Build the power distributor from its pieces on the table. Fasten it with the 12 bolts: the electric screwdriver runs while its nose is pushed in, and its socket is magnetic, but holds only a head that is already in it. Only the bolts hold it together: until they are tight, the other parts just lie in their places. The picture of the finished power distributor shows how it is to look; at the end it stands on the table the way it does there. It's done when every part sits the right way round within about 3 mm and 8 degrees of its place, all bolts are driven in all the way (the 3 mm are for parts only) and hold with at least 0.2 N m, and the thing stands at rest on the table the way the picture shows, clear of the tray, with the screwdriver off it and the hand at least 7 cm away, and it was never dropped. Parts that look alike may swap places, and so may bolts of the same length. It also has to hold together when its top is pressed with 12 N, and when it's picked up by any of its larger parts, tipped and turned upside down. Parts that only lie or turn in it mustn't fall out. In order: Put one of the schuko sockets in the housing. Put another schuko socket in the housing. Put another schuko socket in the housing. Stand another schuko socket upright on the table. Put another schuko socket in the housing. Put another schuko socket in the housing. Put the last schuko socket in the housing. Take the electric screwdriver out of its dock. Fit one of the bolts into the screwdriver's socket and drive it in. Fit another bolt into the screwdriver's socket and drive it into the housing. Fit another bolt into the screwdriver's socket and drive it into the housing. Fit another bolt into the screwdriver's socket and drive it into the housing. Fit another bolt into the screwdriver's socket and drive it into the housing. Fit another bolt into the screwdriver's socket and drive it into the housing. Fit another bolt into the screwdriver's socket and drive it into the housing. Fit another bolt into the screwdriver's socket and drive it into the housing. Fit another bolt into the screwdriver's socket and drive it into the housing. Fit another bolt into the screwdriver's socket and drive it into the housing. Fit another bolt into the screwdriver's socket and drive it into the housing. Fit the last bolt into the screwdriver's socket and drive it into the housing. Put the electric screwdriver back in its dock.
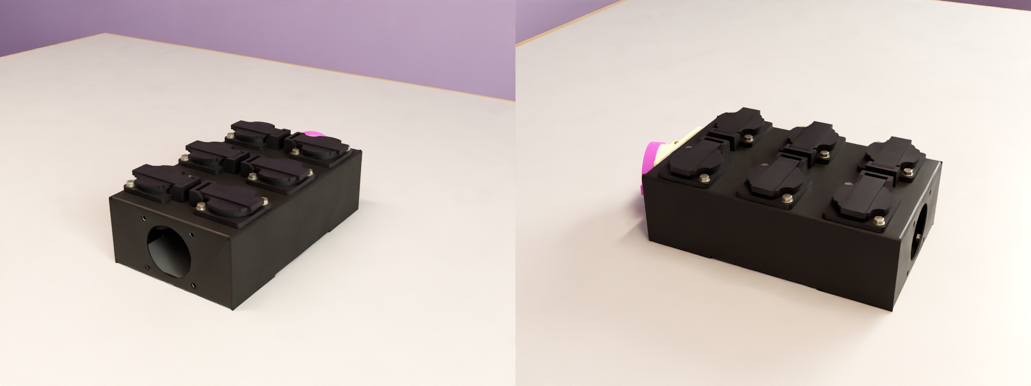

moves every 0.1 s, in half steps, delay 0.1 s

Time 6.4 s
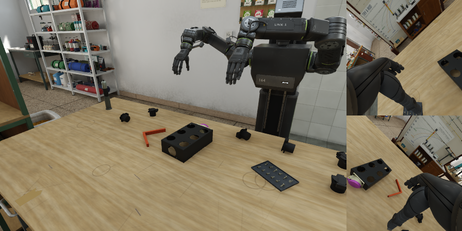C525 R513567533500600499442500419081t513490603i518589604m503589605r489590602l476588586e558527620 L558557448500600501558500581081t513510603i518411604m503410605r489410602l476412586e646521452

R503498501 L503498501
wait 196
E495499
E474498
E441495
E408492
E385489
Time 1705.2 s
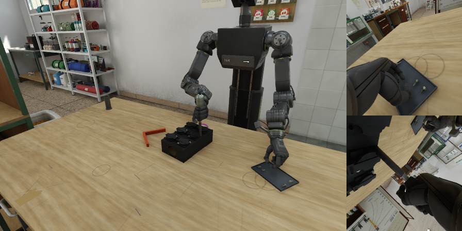C525 R517601453423513438564518425000t530553586i517530559m505526562r493523559l482523558e524596570 L591641416466594494482500598004t514473591i515448592m505464562r492466555l482467550e644605505

R502498503
hold
Rm499513484
hold
hold
hold
Rm500513485
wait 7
Rm499513486
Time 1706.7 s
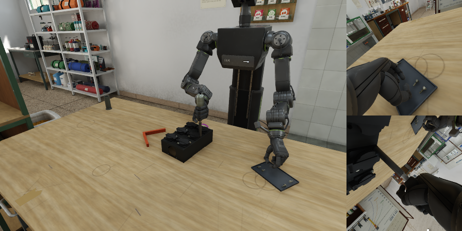C525 R517601453423512438563518425000t530553586i517530559m505526562r493523559l482523558e524597570 L591641416466594494482500598004t514473591i515448592m505464562r492466555l482467550e644605505

hold
hold
hold
hold
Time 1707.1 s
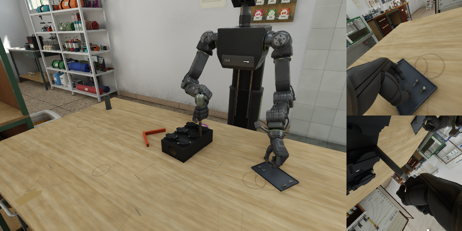C525 R517601453423512438563518425000t530553586i517530559m505526562r493523559l482523558e524597570 L591641416466594494482500598004t514473591i515448592m505464562r492466555l482467550e644605505

hold
hold
hold
hold
hold
hold
Rm500513486
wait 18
Rm500514487
hold
Rr499515486
hold
hold
Rm499512485
hold
hold
Rm500512484
hold
hold
hold
hold
Rm500512484
Rr498514486
hold
Rm500512483
hold
hold
hold
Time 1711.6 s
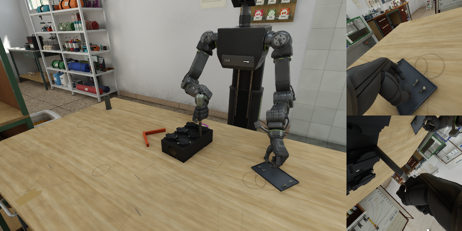C525 R517601453423512438564518425000t530553586i517530559m505527563r493523559l482523558e524597570 L591641416466594494482500598004t514473591i515448592m505464562r492466555l482467550e644605505

Rm500512483
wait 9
Rr498515486
hold
hold
Rm500512482
hold
hold
hold
hold
hold
Rm500513484
hold
hold
Rm500513485
hold
Rm499513485
hold
hold
hold
hold
Rm500513486
hold
hold
hold
hold
hold
hold
Rm499513486
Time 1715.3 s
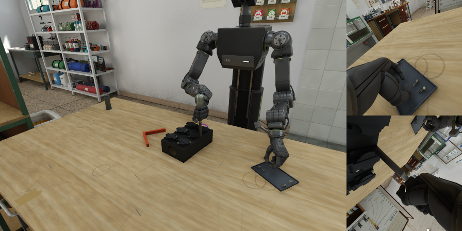C525 R517601453423512438563518425000t530553586i517530559m505526563r493523559l483523558e524597570 L591641416466594494482500598004t514473591i515448592m505464562r492466555l482467550e644605505

hold
hold
hold
hold
Rl500512478
hold
hold
hold
Rl499511478
hold
hold
Rm500514487
Rl499511478
hold
hold
hold
Rm500512485
hold
hold
hold
Rm500512484
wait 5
Rm500512484r499515486
hold
hold
Rl498511478
Rm500512483
hold
Rr498515486
hold
Rl499512478
hold
hold
Rl499512478
L498502501
L496504501
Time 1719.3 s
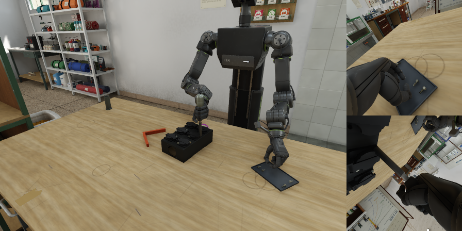C525 R517601453423512438563518425000t530553586i517530559m505526563r493523559l482523558e524597570 L591641416466594494482500598004t514473591i515448592m505464562r492466555l482467550e644605505

L493506500
L492508499
L492508499
Rl499512478 L490508497
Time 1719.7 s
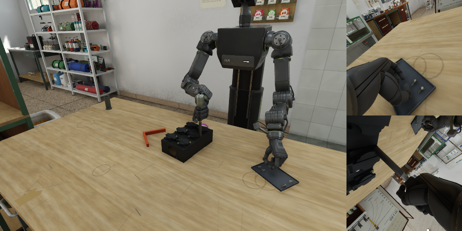C525 R517601453423512438563518425000t530553586i517530559m505526563r493523559l482523558e524597570 L590643416466594494482499598004t514473591i515448592m505464562r492466555l482467550e642605505

L490508500
Rm500512483 L490506500
L490506500
L490506500
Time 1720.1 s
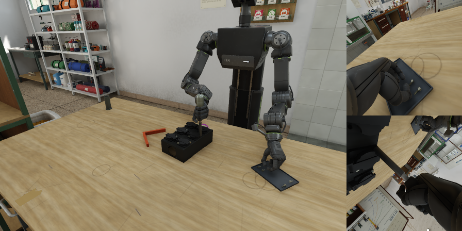C525 R517601453423512438563518425000t530553586i517530559m505526563r493523559l482523558e524597570 L588644415466594494482500598004t514473591i515448592m505464562r492466555l482467550e641604504

L490508500
L490508500
Rm500512482 L493508500
Rr498515486 L496508501
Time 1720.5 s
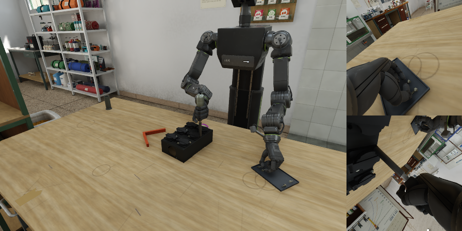C525 R517601453423512438564518425000t530553586i517530559m505526563r493523559l482523558e524597570 L586645415466594494482500598004t514473591i515448592m505464562r492466555l482467550e639604504

L500508503
L501508502
Rm499513484 L502508503
L501506502
